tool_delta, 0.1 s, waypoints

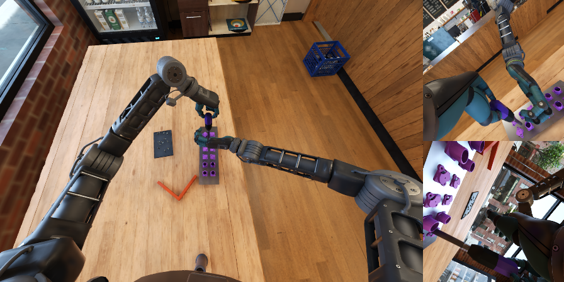R -24 556 312, -47 10 88, -88 -6 -47, 0, tips 64 95 80, 23 80 105, 5 84 111, -13 78 106. L -12 491 335, 0 100 0, -100 0 4, 14, tips 15 -26 124, 16 -65 125, 7 -45 63, -11 -43 56. Base. Head 7 66. Camera 702, 0 91 41, 100 0 0

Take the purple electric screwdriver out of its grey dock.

R504481533500500500500t500500500i500500500m500500501r500500500 L499501498500500500486t504467487i506532486m500500500r500500500 B500500500 E497500
